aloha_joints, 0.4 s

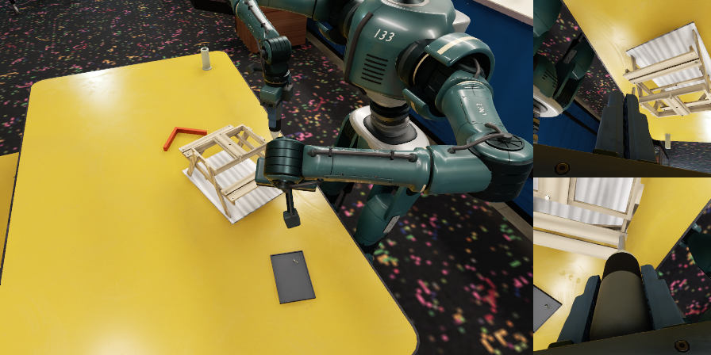R joints 100 31 -102 125 93 -79 138, 328 -78 276, 0 0 -100, -71 -70 0, 36. L joints 104 58 -106 91 133 -87 88, 432 241 349, -29 -50 -81, 86 -50 0, 2. Torso joints 482. Base. Camera 667 712 885, -26 -66 -70, -93 37 0
[1.817, 1.017, -1.846, 1.580, 2.322, -1.510, 1.540, 0.01, 1.742, 0.544, -1.788, 2.183, 1.619, -1.386, 2.408, 0.32, 0.482, 0.000, 0.000, 0.000]

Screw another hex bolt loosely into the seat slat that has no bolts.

[1.817, 1.017, -1.846, 1.581, 2.322, -1.510, 1.540, 0.00, 1.722, 0.536, -1.802, 2.181, 1.589, -1.373, 2.374, 0.00, 0.482, 0.000, 0.000, 0.000]
